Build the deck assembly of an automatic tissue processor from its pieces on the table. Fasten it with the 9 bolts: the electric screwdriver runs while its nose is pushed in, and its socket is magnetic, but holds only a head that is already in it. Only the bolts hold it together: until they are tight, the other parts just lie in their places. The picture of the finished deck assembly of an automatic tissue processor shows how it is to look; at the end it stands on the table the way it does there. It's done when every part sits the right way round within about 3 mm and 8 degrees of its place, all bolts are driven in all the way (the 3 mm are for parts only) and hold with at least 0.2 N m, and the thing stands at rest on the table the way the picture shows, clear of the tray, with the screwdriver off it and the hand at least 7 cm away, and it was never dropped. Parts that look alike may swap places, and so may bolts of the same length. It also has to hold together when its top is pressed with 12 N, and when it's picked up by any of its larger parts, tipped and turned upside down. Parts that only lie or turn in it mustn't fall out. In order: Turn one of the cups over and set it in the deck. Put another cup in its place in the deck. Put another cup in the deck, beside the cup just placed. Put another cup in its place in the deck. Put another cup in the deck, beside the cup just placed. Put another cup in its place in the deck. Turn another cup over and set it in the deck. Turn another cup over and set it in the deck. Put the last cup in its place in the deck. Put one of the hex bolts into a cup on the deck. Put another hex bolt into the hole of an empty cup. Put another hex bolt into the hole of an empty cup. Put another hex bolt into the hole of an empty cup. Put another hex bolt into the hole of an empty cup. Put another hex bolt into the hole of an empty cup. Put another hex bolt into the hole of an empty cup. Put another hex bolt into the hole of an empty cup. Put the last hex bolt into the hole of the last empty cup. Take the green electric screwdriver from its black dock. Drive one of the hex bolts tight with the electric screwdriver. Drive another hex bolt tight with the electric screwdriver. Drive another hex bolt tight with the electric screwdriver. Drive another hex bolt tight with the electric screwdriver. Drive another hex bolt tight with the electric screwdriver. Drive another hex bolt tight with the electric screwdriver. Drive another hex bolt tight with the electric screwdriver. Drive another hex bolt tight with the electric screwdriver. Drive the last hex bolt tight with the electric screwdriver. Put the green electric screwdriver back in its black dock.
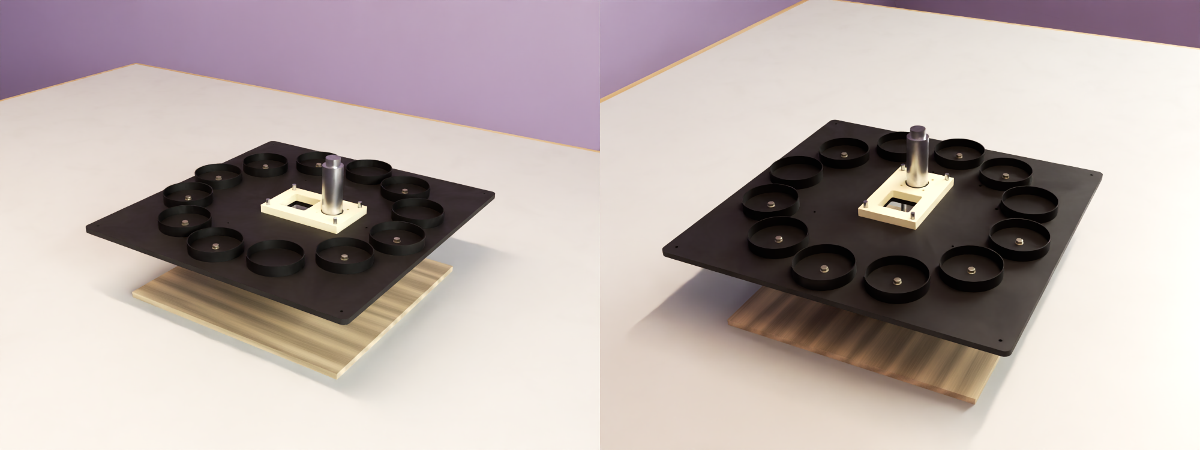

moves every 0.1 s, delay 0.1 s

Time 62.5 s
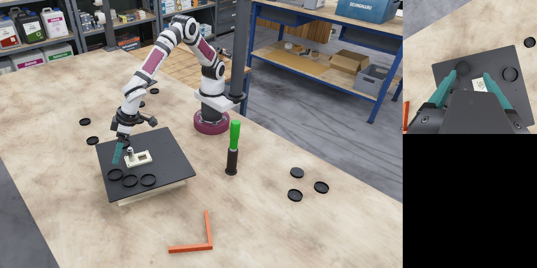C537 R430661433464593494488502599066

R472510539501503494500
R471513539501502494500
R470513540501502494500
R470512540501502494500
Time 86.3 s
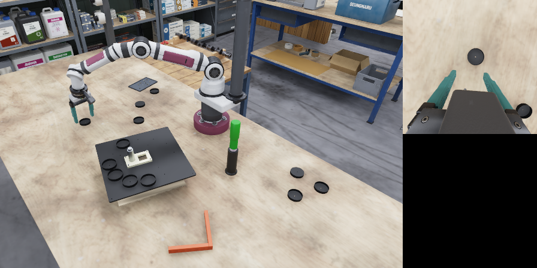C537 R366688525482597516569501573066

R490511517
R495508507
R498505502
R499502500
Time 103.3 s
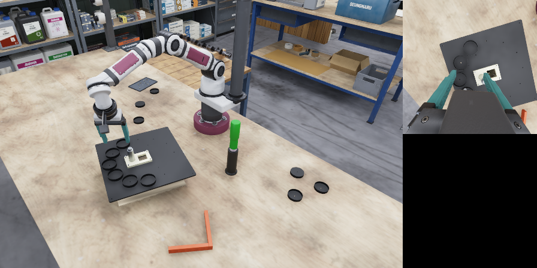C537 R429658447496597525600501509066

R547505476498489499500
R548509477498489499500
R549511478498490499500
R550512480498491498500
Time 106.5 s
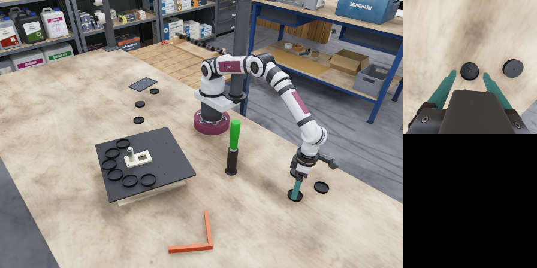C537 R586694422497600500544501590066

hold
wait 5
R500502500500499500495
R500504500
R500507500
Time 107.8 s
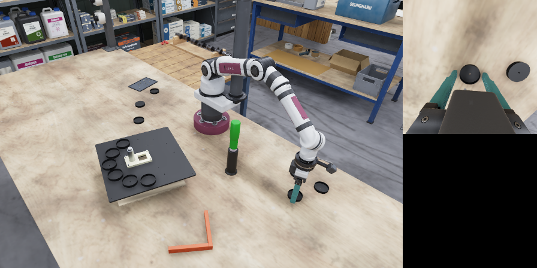C537 R586699422497600500543501590061

hold
R499501500500500500495
hold
R500501501500500500495
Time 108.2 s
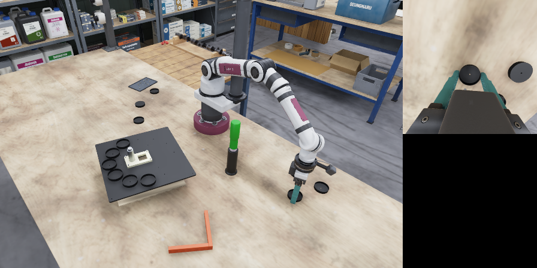C537 R586700421498600500543501590052

hold
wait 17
R500500500
R500498500
R498494499
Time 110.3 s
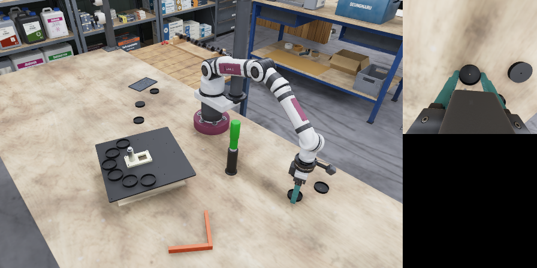C537 R586700422498600500543501590051

R496489499
R486485501500498500500
R473483502500497500500
R461483503500496501500
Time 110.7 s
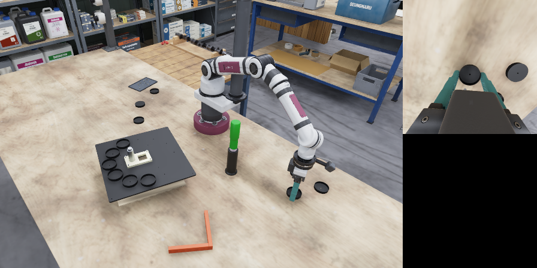C537 R583696422498600500542501591051

R452485504501495501500
R448486504501495501500
R447487503501495501500
R446487503500495501500
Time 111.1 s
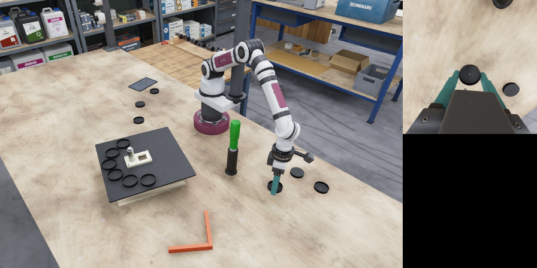C537 R564689423499600499536501593051

R446487503500495501500
R446486503501495502500
R446486503501495502500
R446486503501495501500
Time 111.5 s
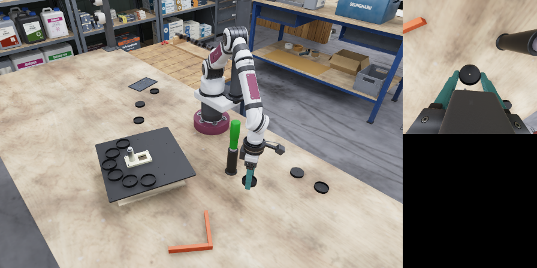C537 R541683424499600499529501596051

R446486504501494501500
R447487504501494501500
R447487504500495501500
R447487503500495502500
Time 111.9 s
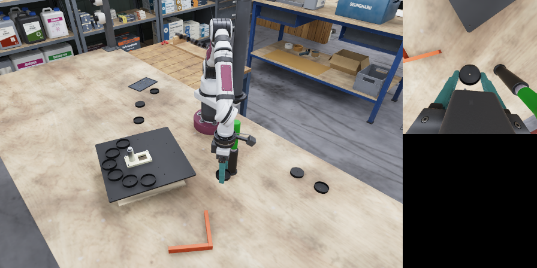C537 R518677425500600499521501598051

R447489502501495502500
R447492502501495501500
R446495502500494501500
R446497503500494501500
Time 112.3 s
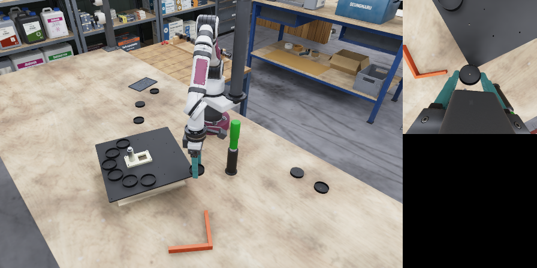C537 R496673426500600499513501599051

R448499504500495501500
R457504503500496501500
R470508502500497502500
R484509501
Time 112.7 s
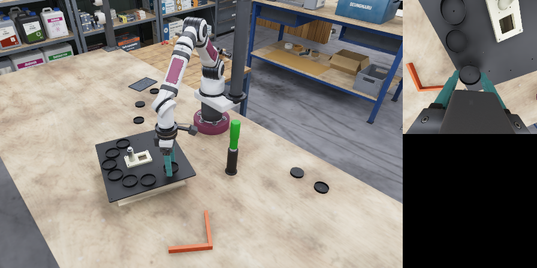C537 R477672427500600499506501600051

R494507500
R498504500
hold
hold
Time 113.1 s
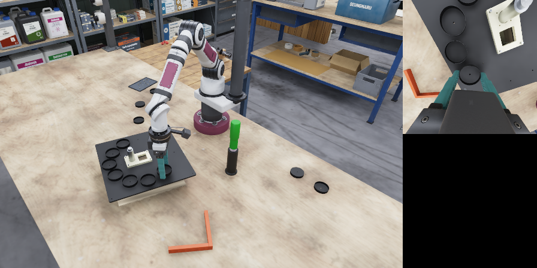C537 R470676427498600499504501600051

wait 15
R500501500
R500503500
R500504500
R500505500
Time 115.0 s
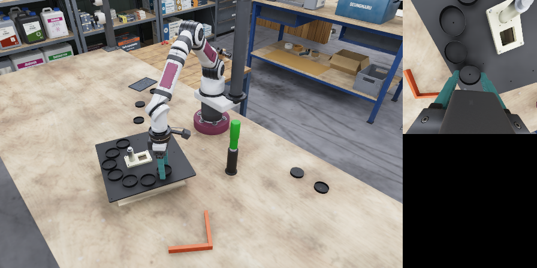C537 R470676427498600499504501600051

R500506500
R500505500
R500503500
R500502500
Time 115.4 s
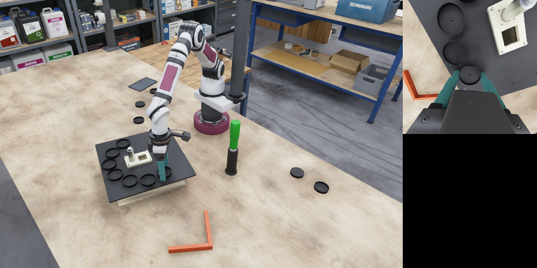C537 R470678427498600499504501600051

hold
R500500500500500500515
R500500500500500500508
hold
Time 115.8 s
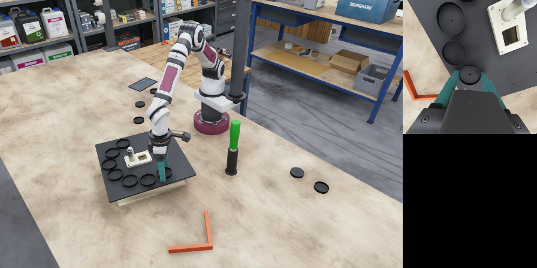C537 R470679427498600499504501600054

R500500500500500500495
hold
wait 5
R500500500500500500503
R500500500500500500503
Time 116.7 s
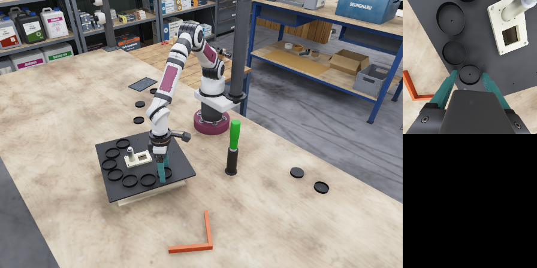C537 R470679427498600499504501600061

R500500500500500500497
hold
hold
hold
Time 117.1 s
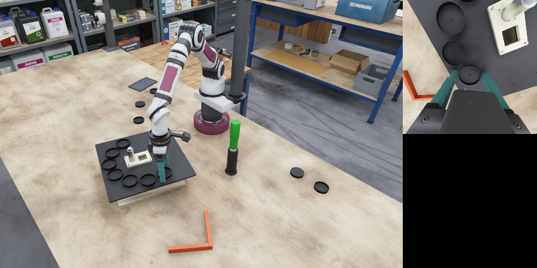C537 R470679427498600499504501600059

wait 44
R501498500
R501495499
R501491499
R507487498500499499507
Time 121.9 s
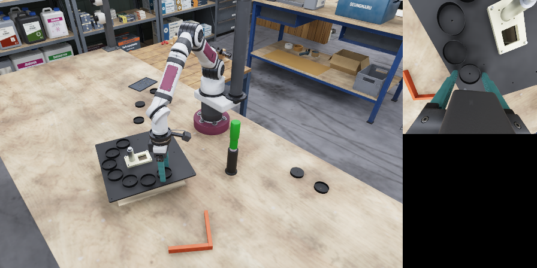C537 R471678427498600499504501600059

R516485496
R528489493500498500500
R539497491500497500500
R546502490500497500500
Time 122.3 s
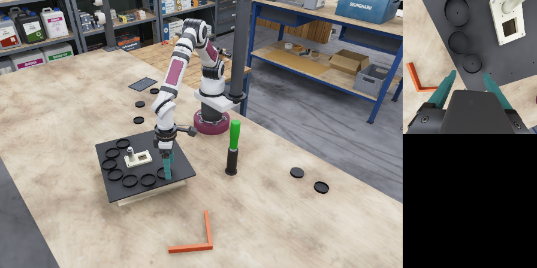C537 R478673425499600499502501600066

R550504489500497500500
R550506489500497499500
R551507491500496499500
R550507493500496499500
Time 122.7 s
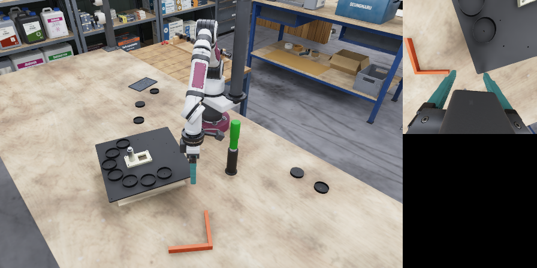C537 R496674421498600499498501600066

R551507495499497499500
R552508495499497499500
R553508494500497499500
R553507495500497499500
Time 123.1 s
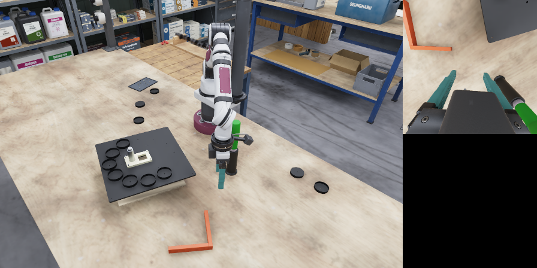C537 R521677419498600499493501600066

R553507497499497499500
R552508499499497499500
R552508501500496499500
R552507502500496499500
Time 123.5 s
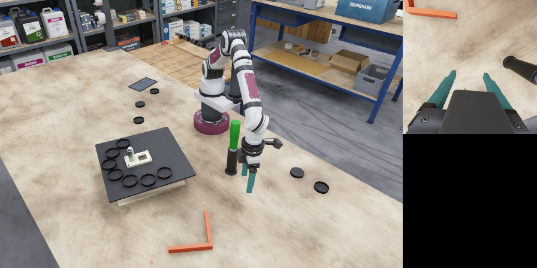C537 R543680418497600498488501599066

R552507502500497498500
R552508503500497498500
R552508505499497499500
R552507507499497499500
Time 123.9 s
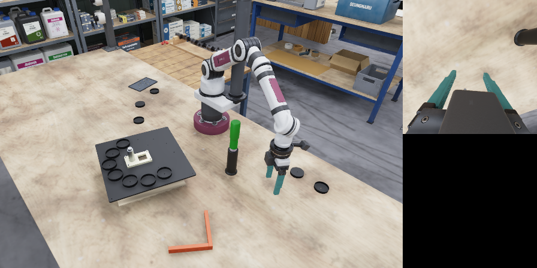C537 R566683419498600499483500599066

R552508509500497498500
R552509510500497498500
R550509511499497499500
R548509512499497499500
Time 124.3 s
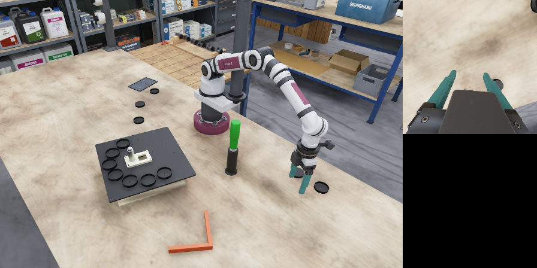C537 R588687423498600499478501598066

R545508513500497499500
R539509512500498498500
R531511508499498498500
R520511505
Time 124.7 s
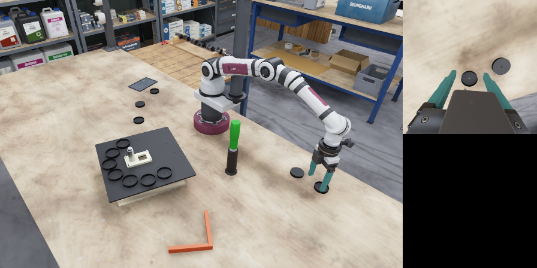C537 R607690429498600499475501597066

R510509502
R504506500
hold
hold
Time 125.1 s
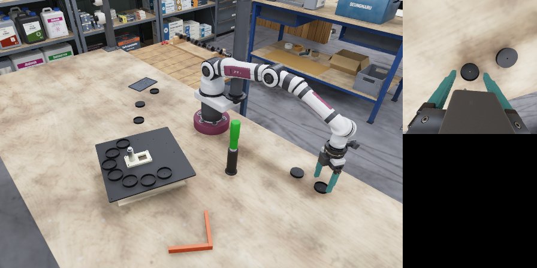C537 R613694431499600498474502596066

hold
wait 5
R500500500500500500495
R500502500
R501504500
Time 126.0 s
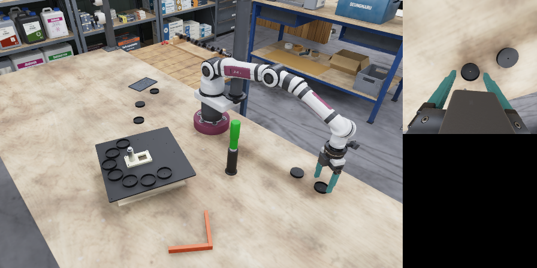C537 R613694430499600498474502596066

R501509501501500501500
R501513501
R501512500
R501509500500500500495
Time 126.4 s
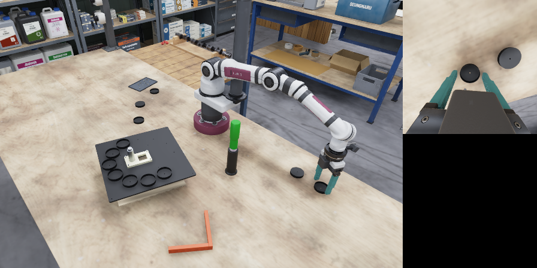C537 R613698431498600499474501596061

R501505500
R500502500500499500495
R500500500
R500500500500500500495
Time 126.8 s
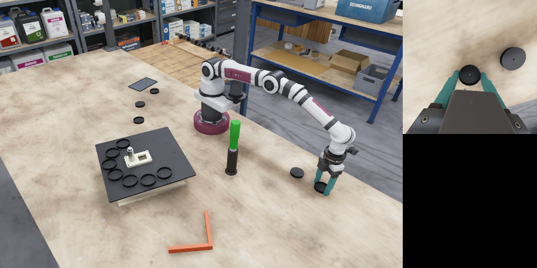C537 R613700431498600499473501596052

hold
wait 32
R500499500
R500498500
R500495499
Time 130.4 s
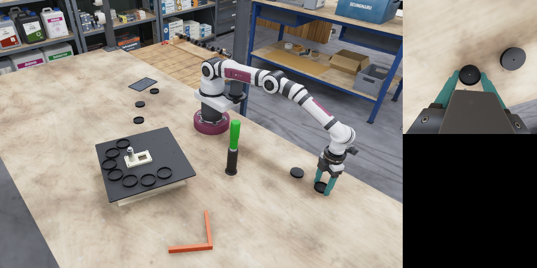C537 R613700431498600499473501596052

R499491499
R492487496
R482486492
R470488487
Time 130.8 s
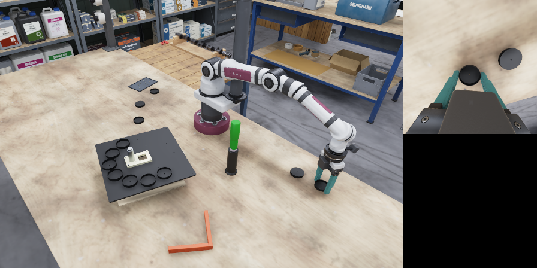C537 R613697430498600499473501596052

R459490483
R453491482
R450490482500499501500
R450490483
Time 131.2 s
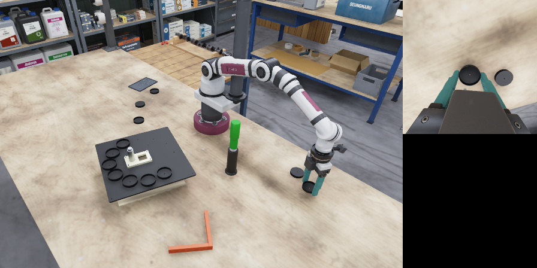C537 R599692424499600499473501596052

R451491485
R450491488
R450490490
R449489493501499501500
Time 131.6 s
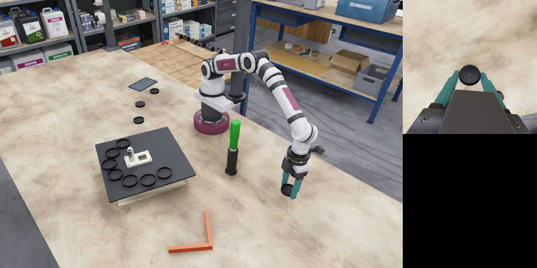C537 R575688416499600498472501596052

R447489495
R447490497
R448490500
R448490503
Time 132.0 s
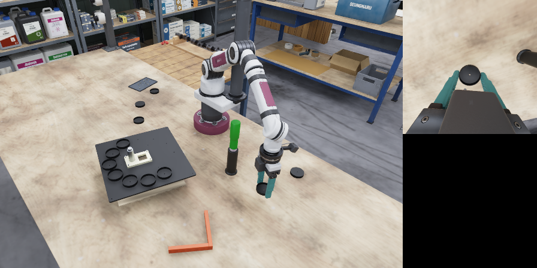C537 R552683413500600499471501596052

R448490505
R448490508501499501500
R448491510
R449491513
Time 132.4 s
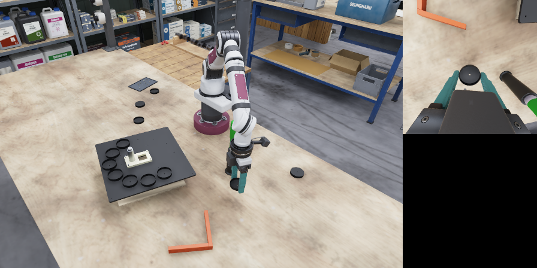C537 R530679415500600499471501596052

R451491516
R452492518500499501500
R451493520
R452493523
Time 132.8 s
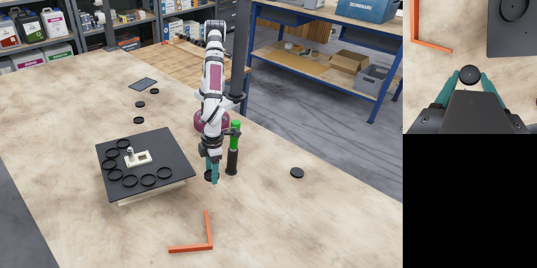C537 R511675421500600498470502595052

R454493526
R457495529
R460497530
R467502526
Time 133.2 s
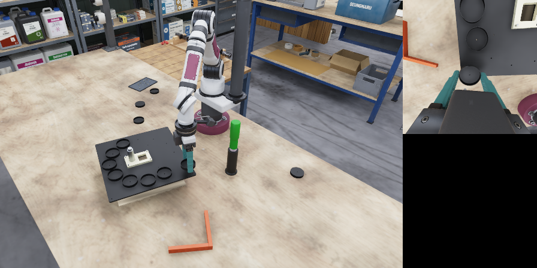C537 R491672431500600497470503595052

R477508518
R486509511
R494507505
R498505501
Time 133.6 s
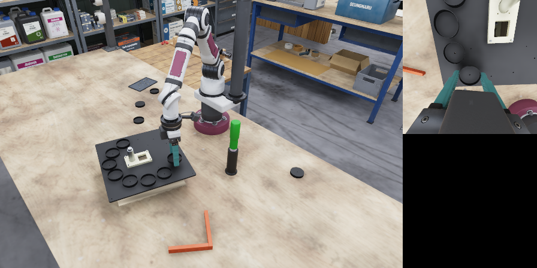C537 R478674441500600498470502595052

hold
hold
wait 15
R500501500
R500502500
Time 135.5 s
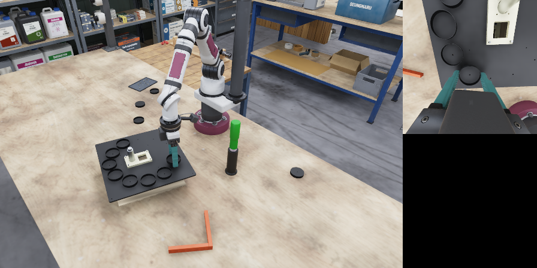C537 R478676441499600498470501595052

R500504500
R500505500
R500506500
R500505499
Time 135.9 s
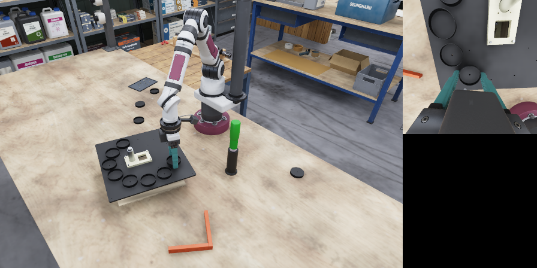C537 R478677441499600498470501595052

R500504499
hold
hold
R500501500500500500514
R500501500500500500507
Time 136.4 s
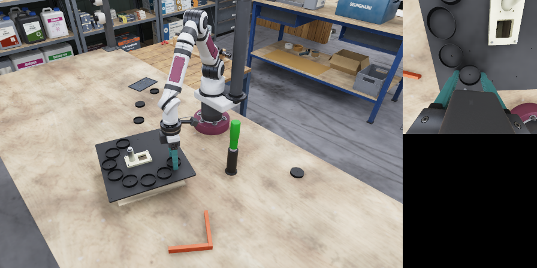C537 R478679441499600498470501595052

hold
R500500500
hold
hold
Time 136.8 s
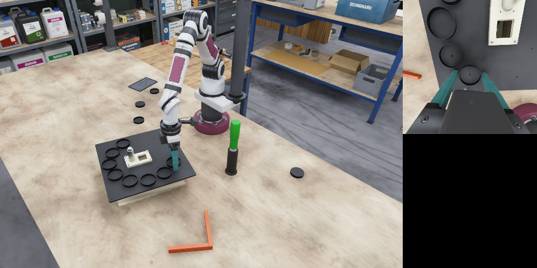C537 R478679441499600498470501595059

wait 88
R500499501
R500496501
R500491501
R498487504500499500507
R493485512
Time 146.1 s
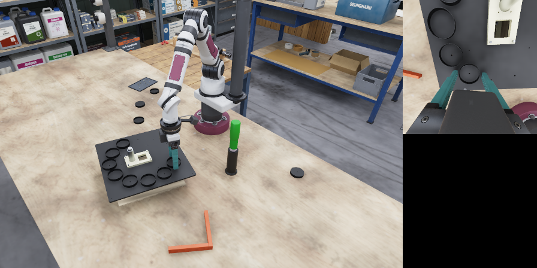C537 R478677441499600498470501595059

R488486523
R483491534500499500500
R479496542501498500500
R478501545501498500500
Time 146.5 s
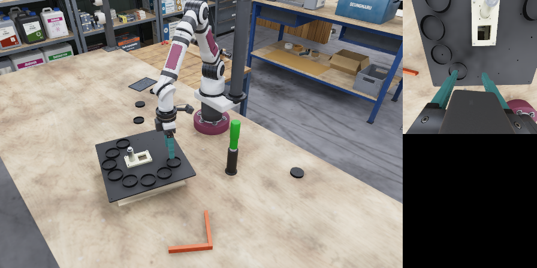C537 R473671451499600497468502595059

R477504547501498500500
R476505547501498500500
R476504547502498501500
R476502547502498501500
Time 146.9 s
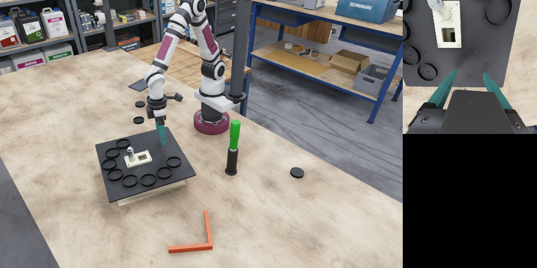C537 R464672468500600497465503594066

R476502546501498501500
R476503547502498501500
R477505547502498501500
R477509547502498501500
